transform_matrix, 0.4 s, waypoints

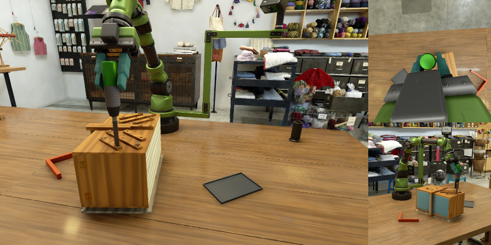R 591 76 325, 57 10 -82, 15 -99 -1, 35. Camera 1021 324 400, -93 -19 -33, -21 98 1
matrix: 0.812 0.146 0.565 0.591 0.112 -0.989 0.095 0.076 0.573 -0.014 -0.819 0.325; gripper: 0.035

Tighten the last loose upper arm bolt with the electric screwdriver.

matrix: 0.814 0.146 0.562 0.591 0.113 -0.989 0.094 0.076 0.570 -0.013 -0.822 0.320; gripper: 0.025
